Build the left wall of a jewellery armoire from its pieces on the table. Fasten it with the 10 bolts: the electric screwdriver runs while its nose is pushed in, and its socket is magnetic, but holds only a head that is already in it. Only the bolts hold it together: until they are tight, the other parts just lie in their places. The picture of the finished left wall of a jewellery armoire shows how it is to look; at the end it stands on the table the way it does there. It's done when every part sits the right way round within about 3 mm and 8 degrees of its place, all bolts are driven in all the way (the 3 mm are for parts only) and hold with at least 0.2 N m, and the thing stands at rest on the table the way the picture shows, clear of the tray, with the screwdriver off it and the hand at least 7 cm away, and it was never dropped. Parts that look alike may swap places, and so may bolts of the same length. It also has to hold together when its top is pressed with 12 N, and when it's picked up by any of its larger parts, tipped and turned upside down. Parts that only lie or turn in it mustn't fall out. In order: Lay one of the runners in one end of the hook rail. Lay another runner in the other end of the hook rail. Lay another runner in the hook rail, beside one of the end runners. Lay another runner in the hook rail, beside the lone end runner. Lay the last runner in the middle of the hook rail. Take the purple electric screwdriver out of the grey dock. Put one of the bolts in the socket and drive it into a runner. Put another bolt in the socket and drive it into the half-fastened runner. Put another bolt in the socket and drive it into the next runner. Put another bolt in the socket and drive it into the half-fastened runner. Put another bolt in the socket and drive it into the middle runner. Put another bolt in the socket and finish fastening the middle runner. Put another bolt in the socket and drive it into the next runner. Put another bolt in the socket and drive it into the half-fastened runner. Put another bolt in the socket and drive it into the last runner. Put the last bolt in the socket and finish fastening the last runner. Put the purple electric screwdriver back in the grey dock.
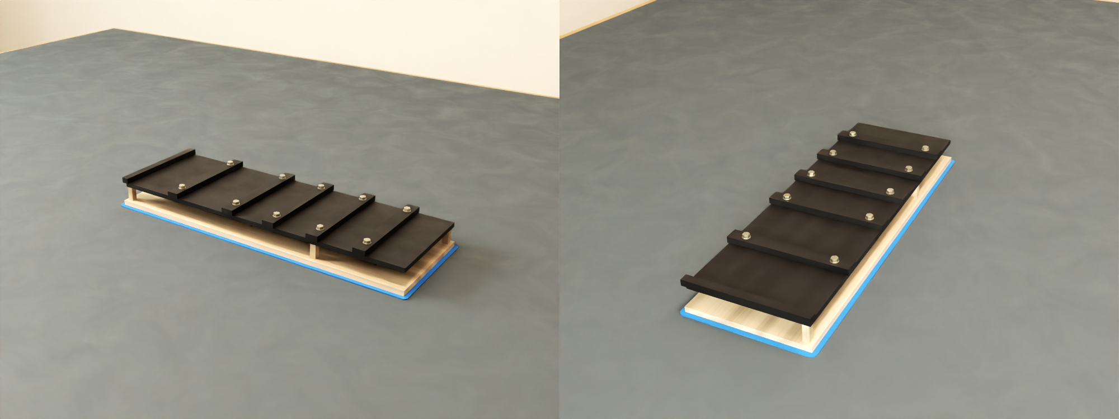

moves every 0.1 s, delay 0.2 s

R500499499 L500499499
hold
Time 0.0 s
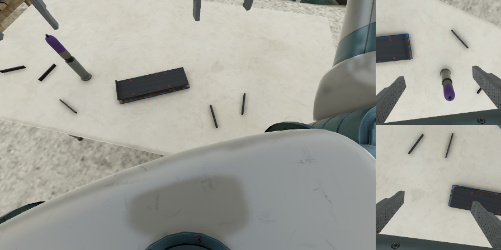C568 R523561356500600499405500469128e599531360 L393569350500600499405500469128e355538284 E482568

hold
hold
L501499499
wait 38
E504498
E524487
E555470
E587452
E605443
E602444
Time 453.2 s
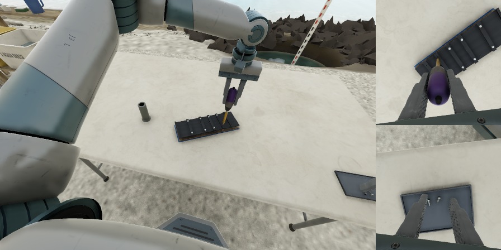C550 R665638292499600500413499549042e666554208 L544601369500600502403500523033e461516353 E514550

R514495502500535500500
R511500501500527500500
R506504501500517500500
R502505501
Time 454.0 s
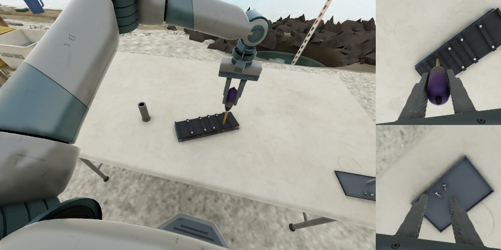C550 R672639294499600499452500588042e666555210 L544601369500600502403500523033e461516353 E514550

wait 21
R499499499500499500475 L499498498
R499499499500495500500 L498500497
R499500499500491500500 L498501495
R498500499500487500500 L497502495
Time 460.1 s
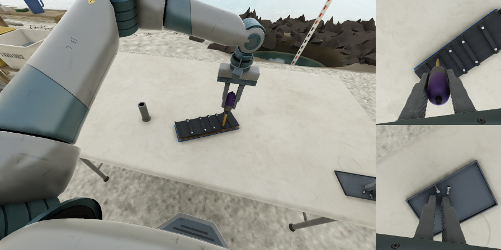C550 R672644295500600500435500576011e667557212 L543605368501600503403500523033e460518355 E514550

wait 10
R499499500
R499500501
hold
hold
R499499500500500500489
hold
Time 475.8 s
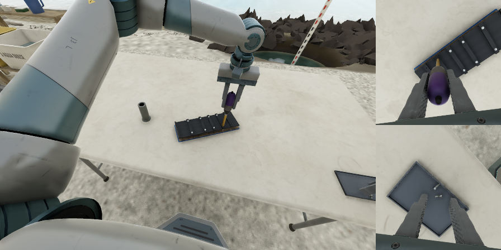C550 R664639295499600499408499461043e667556211 L543605368501600503403500523033e460518354 E514550

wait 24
R499499500500500499477
R499500500500499499500
R498502500
R498504500500499500500
R499506500
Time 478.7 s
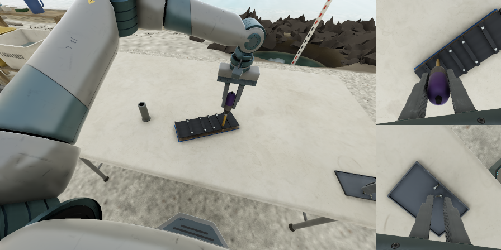C550 R664639295500600499408500460020e667556211 L543605368501600503403500523033e460518354 E514550

R500506500
R499506500
R499506499
R499505499
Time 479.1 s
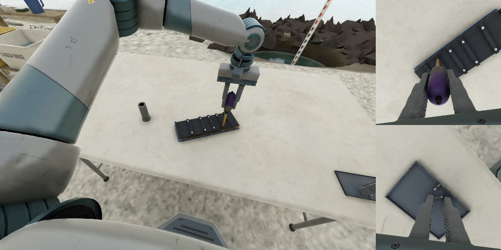C550 R664641295500600499409499460020e667557212 L543605368501600503403500523033e460518354 E514550

R499504499
R499503500
R499502500
R499501500501500500493
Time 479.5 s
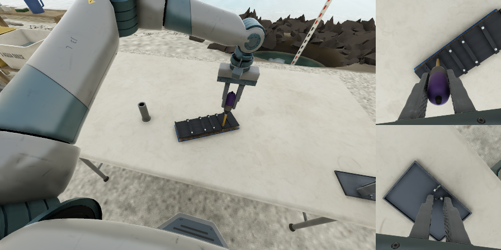C550 R664644295500600499409499460020e667557212 L543605368501600503403500523033e460518354 E514550

R499500499
hold
hold
hold
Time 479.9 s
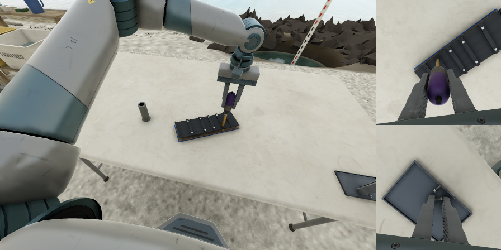C550 R664644295500600500409500460015e667557212 L543605368501600503403500523033e460518354 E514550

R497498501
R495497502
R493497504
R494499503
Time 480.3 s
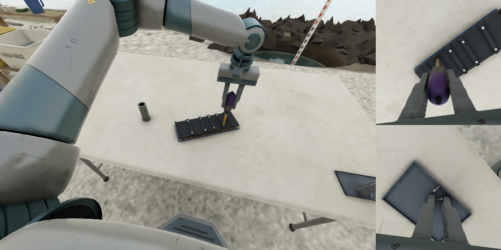C550 R664644295499600500409499460015e667557212 L543605368501600503403500523033e460518354 E514550

R495500502
R497500501500500500504
hold
hold
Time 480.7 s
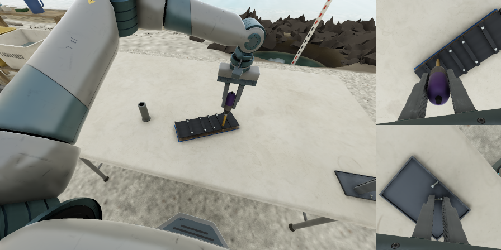C550 R662644296500600500409500460015e667558213 L543605368501600503403500523033e460518354 E514550

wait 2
R499494499
R499488499500498500505
R499486499500488500500
R500489499500475499500
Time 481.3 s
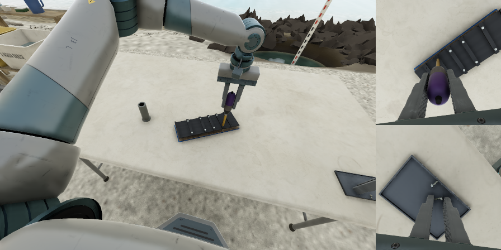C550 R662644296499600500409499460019e667558213 L543605368501600503403500523033e460518354 E514550

R500493500500463499500
R500496500500458500500
R499498500500456500500
R499499500500456500500
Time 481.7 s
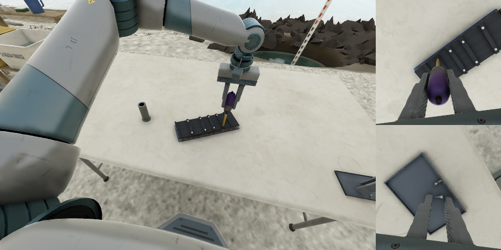C550 R662641296500600500417500444024e667557212 L543605368501600503403500523033e460518354 E514550

R499498500500456500500
R500498499500456500504
R500498499500455500500
R500498499500455500500
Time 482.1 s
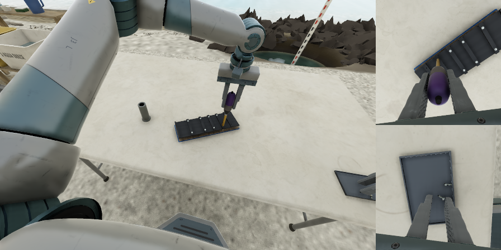C550 R662640296499600500463500407024e667558213 L543605368501600503403500523033e460518354 E514550

R499498499500456500500
R500498500500456500500
R500498500500456500500
R501499501501455500504
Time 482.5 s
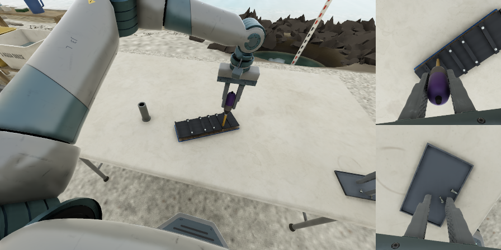C550 R662640296499600499516500401028e667558213 L543605368501600503403500523033e460518354 E514550

R500499500501456500500
R500499500501456500500
R499498499500456499500
R499498499500455499500
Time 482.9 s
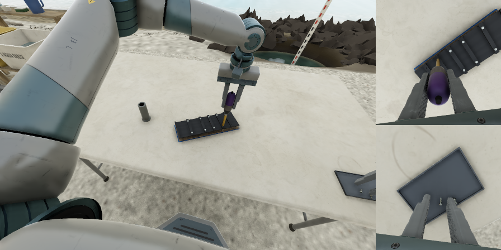C550 R663640296499600499559500419032e667558213 L543605368501600503403500523033e460518354 E514550

R499498499500455500500
R500498499500456500500
R500498499500456500500
R500499499500456500505
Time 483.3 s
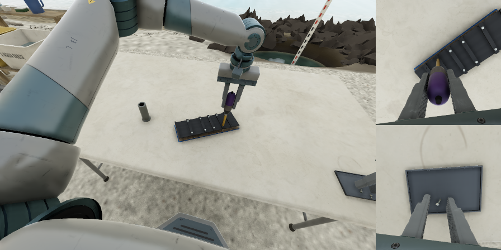C550 R663640296500600500592500461032e667558213 L543605368501600503403500523033e460518354 E514550

R499498500500456500500
R500498500500456500500
R499498500500456500500
R500498500500455500500
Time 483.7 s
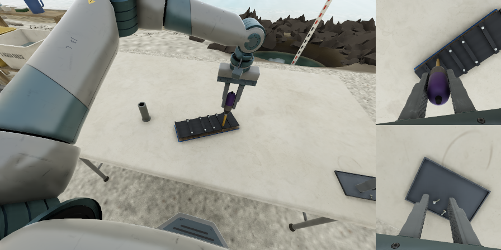C550 R663640296500600499598501520037e667558212 L543605368501600503403500523033e460518354 E514550

R499498500500455500500
R499498500500455500500
R499498500500456500500
R500498500500456500505
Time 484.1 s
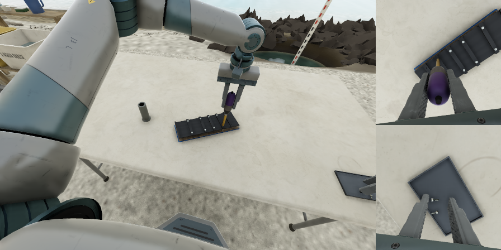C550 R663639296500600499573501568037e667558213 L543605368501600503403500523033e460518354 E514550

R500498500500456500500
R500498499500456500500
R500499499500456500500
R499499499500456500500
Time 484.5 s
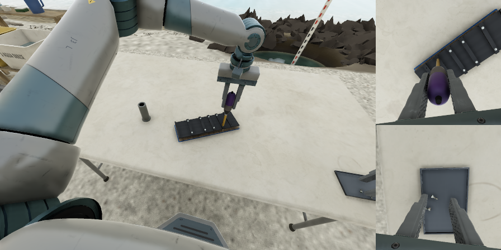C550 R664639297500600499528501596042e667558213 L543605368501600503403500523033e460518354 E514550

R499499500500456500500
R499498500500456500500
R500498500500460500500
R500498499500465500500
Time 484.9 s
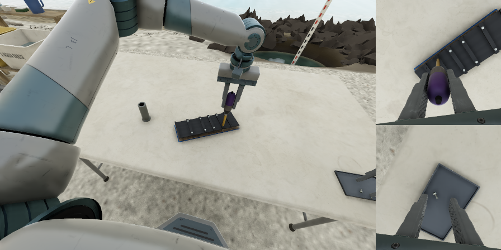C550 R664639296500600499476501597042e667558213 L543605368501600503403500523033e460518354 E514550

R500498499500474500500
R500499499500483500500
R500499500500491500500
hold
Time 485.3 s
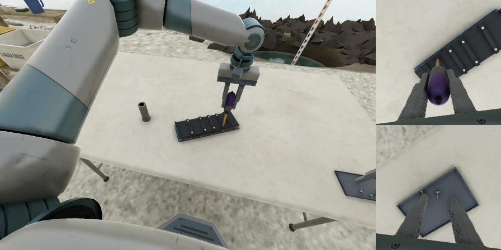C550 R664639297500600499437500577042e667558213 L543605368501600503403500523033e460518354 E514550

hold
hold
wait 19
R499499499500500500467
R500500499
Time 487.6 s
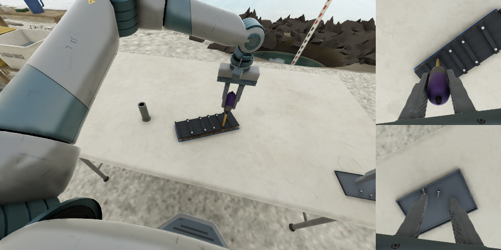C550 R664639297499600499431500572042e667558213 L543605368501600503403500523033e460518354 E514550

R500502499500501500500
R500505500
R499506500
R499507500
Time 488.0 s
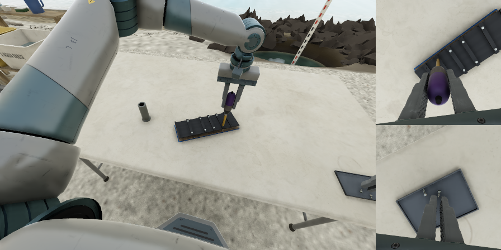C550 R665640297499600499431500572008e667558213 L543605368501600503403500523033e460518354 E514550

R499507499
R499506499
R499505499
R499503499
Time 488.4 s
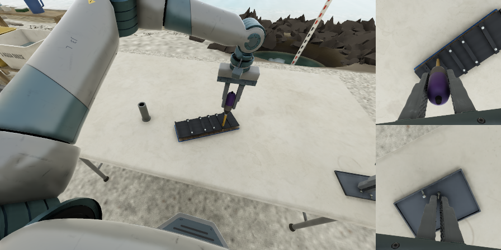C550 R664642297499600499431500573008e667559213 L543605368501600503403500523033e460518354 E514550

R500502499
R499501499
R499501500
hold
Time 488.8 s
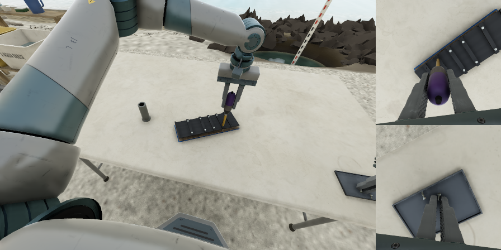C550 R664644296499600499431500573008e667559213 L543605368501600503403500523033e460518354 E514550

hold
R499499499500501499493
hold
hold
hold
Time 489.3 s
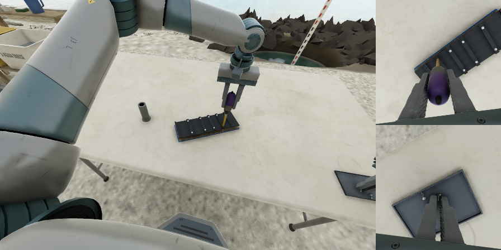C550 R664644297500600499432500573008e667560213 L543605368501600503403500523033e460518355 E514550

hold
hold
R499499500
hold
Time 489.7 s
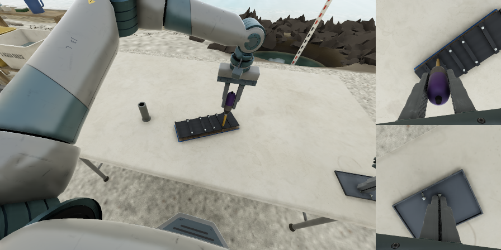C550 R665644296500600499432501573002e667560213 L543605368501600503403500523033e460518354 E514550

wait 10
R499496499
R498489499 L499503500
R496479501501500501500 L499504500
R493468505501501502500 L499504501
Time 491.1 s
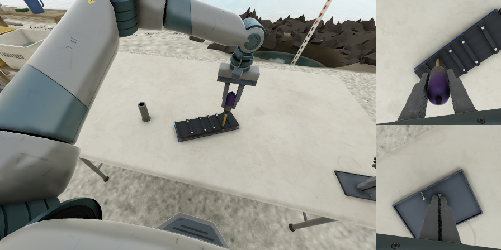C550 R664644296500600499432501573002e667560213 L543605368501600503403500523033e460518354 E514550

R485464513501504504500 L498504500
R473465525501508508500
R463474535501511511500
R457484540501513513500
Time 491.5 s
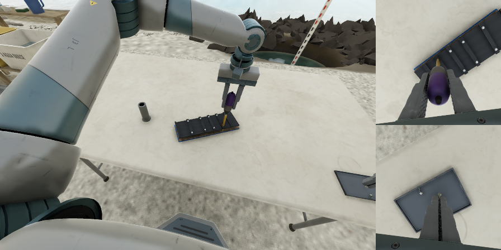C550 R663635298498600500433498574002e667558213 L544606368501600502403500523033e461519355 E514550

R455492541501513513500 L499504500
R454495541501514514500
R453496541501514514500
R451496541500514514500 L499503500
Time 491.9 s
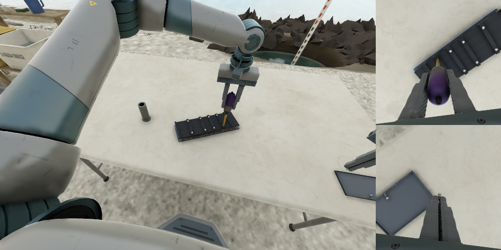C550 R647628313483598503447488584002e667565224 L544606368501600502403500523033e460519355 E514550

R450496541500513515500
R451496540499513515500e492519536
R452496540499513515500 L499503500
R452496540498513515500 L499504500
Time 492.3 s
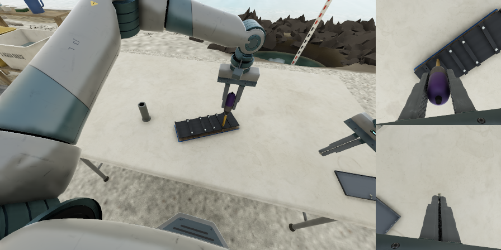C550 R630627327467594507465481592002e665573237 L544606368500600502403500523033e461519355 E514550

R452495540498513515500
R453495540497512515500
R454494540496512515500 L499503500
R455494540496512515500
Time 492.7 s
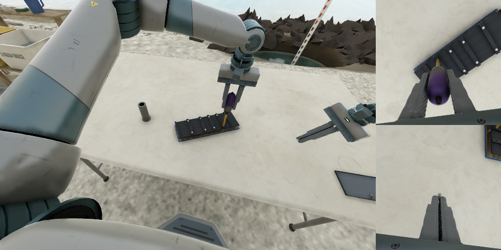C550 R616626339453588510481479596002e661580250 L544606368500600502403500523033e461519355 E514550

R455495541496512515500
R455496543495511515500 L499503500
R455496543495511515500
R456495543494510515500
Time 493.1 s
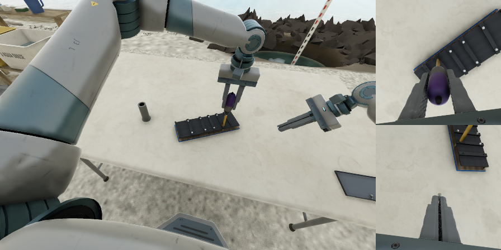C550 R598625355438578513500484599002e656586262 L544606368500600502403500523033e461519355 E514550

R458494539495510515500 L499503501
R460493535495508514500
R466494529496507512500 L499503501
R472495524496506509500
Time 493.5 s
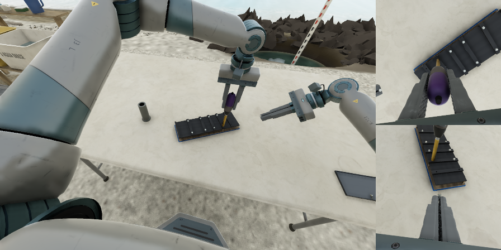C550 R584623370427566515514493599002e647592275 L544607368500600502403500523033e461519354 E514550

R479495518497505507500
R485496512498503505500
R491498506 L499503500
hold
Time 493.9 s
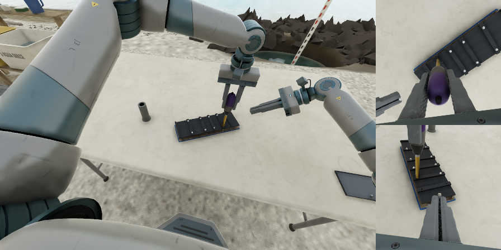C550 R575622377421559517521499598002e641596282 L544607368500600502403500523033e462519354 E514550

R497499500
L499503500
L500503500
hold
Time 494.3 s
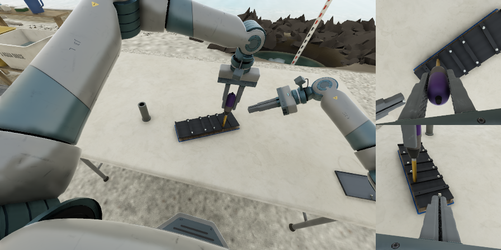C550 R573621379420557518522500598002e639596284 L544607368500600502403500523033e461519354 E514550

hold
hold
hold
hold
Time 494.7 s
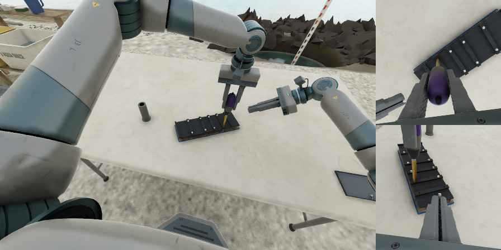C550 R573621379420557518522500598002e639596284 L544607368500600502403499523033e462519354 E514550

hold
hold
hold
hold
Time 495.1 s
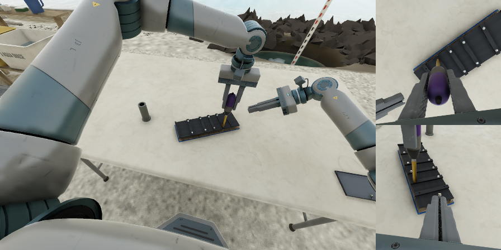C550 R573621379420557518522500598002e639596284 L544607368500600502402499522033e462519354 E514550

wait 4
L497501500500500498500
L495498499499500495500
L489498500498500491500
L484499501497500486500
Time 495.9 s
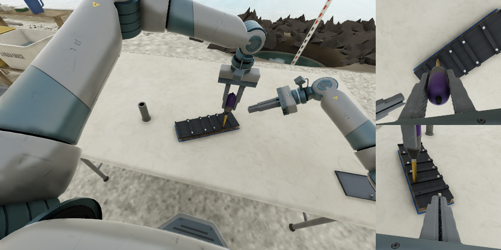C550 R573621379420557518522500598002e639596284 L544607368500600502403500523033e462519354 E514550

L479501502496500482500
L476503503495500480500
L477505503494500481500e436527504
L479505504495500482500
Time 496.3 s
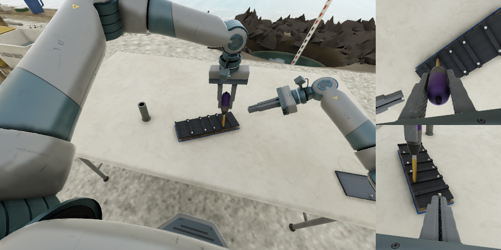C550 R573621379420557518522500598002e639596283 L539606368515599500404515522033e447522356 E514550

L485500502496500487500
R500499499 L492492501
L497479501
L500466504
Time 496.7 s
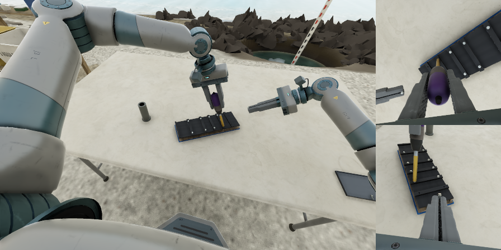C550 R573621379420557518522500598002e640596283 L533608370537593495410538521033e425530357 E514550

R497499500 L503458511500500498500
R491498502 L506455519499500497500e505488498
R482498504 L509457528499500496500
R474498506 L512459533499500495500
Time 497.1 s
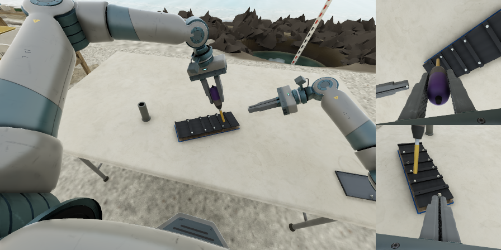C550 R573621379420557518522500598002e639596283 L532599371539592494410539521033e423528356 E514550

R471499505 L515467532499500495500
R473499504 L518475529499500495500
R479499503500501500500 L518490521
R485498502 L516504511e517507504
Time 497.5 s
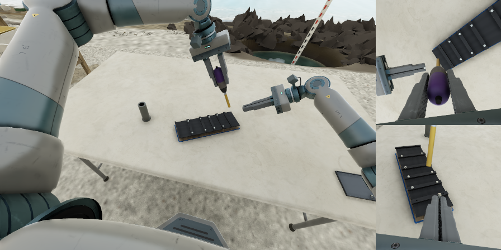C550 R565621381420557518522500598002e637597286 L536585382543590492412544520033e428525356 E514550

R491498501 L512512503
L507512499501499499500
L503507498
hold
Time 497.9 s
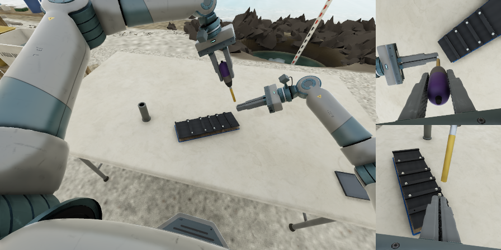C550 R560622382420557518522500597002e635598288 L542585387545589491413546520033e434528357 E514550

L499499499
hold
hold
hold
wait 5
